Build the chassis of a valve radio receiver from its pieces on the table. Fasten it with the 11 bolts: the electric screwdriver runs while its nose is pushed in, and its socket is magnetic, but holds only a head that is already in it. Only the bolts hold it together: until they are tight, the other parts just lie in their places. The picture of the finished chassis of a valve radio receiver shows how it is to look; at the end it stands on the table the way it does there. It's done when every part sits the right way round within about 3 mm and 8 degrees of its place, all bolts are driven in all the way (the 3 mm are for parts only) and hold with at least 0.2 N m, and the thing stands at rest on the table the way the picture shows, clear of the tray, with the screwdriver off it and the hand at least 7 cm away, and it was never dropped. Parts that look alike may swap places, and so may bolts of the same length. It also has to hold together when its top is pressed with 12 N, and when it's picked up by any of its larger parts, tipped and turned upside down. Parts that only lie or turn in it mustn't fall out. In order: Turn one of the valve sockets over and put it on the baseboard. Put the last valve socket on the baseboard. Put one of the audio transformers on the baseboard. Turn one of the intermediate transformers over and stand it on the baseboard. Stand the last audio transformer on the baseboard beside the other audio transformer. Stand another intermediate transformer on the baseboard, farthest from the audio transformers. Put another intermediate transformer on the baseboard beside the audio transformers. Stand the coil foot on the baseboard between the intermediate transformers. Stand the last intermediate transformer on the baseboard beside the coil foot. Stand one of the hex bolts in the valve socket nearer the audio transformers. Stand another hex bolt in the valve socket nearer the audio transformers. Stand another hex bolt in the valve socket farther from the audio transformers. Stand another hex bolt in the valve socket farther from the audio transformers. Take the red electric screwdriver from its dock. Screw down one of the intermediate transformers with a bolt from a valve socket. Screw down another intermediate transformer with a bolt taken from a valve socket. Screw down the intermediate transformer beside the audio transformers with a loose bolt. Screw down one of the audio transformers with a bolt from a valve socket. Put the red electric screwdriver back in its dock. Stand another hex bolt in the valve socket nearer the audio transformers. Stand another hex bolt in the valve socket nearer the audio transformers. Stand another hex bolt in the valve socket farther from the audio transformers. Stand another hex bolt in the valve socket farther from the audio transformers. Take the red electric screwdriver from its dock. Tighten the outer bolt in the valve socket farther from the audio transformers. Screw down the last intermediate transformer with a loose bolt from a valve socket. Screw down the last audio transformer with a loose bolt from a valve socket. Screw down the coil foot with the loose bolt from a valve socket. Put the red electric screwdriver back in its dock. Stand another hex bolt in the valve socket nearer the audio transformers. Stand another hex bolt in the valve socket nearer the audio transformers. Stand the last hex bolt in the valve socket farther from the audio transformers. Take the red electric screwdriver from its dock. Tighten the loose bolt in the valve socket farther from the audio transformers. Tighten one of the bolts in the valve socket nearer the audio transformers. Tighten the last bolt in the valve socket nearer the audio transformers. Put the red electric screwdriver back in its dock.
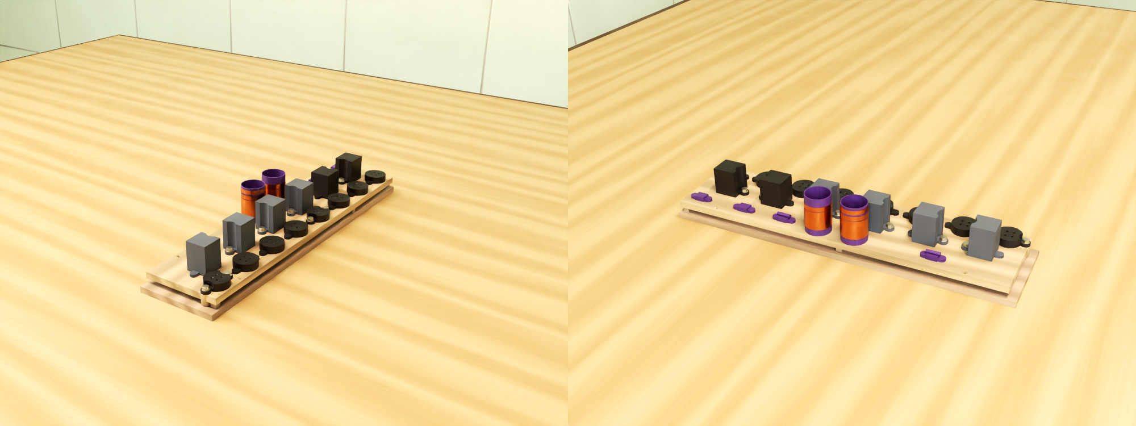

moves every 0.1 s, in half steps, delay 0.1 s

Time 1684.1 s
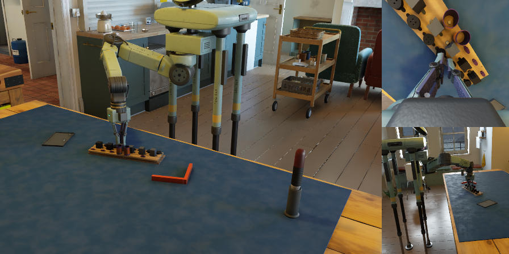C522 R428668618501600492419496442006e407583708

R500504500
R500506500
R500500500
hold
hold
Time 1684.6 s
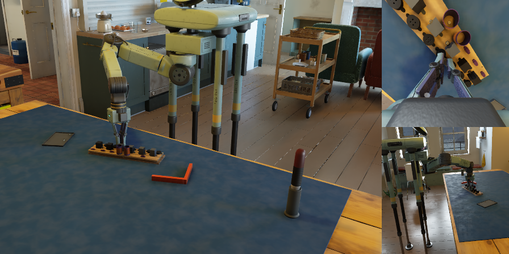C522 R428669618501600492419496442006e407583708

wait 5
R501500498
hold
hold
hold
hold
R502502499
hold
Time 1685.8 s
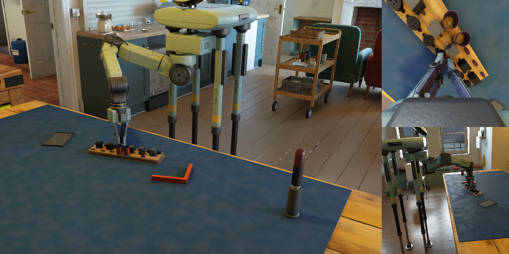C522 R429669618501600492419496442006e407583708

R500502500
hold
R498502501
R499502502
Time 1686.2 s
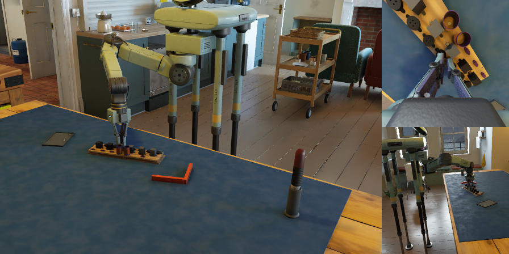C522 R429669618501600492419496442006e407583707

R501502502
hold
R500502500
R500502500
hold
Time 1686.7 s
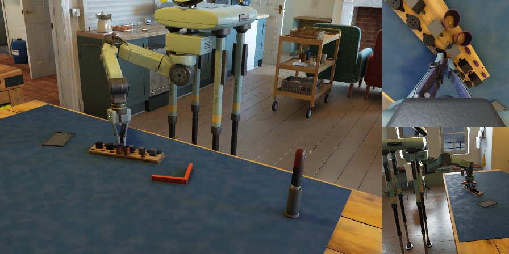C522 R429670618501600492419496442006e407583708

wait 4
R500500500500500500503
hold
hold
hold
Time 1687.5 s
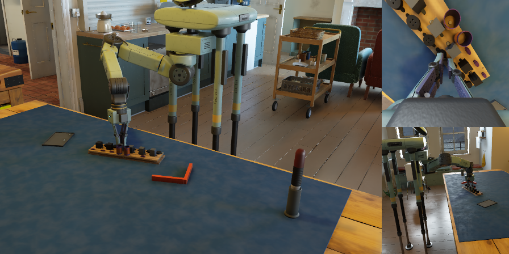C522 R429669618501600492419496442008e407583708

hold
R499492498
R499486498
R499484498
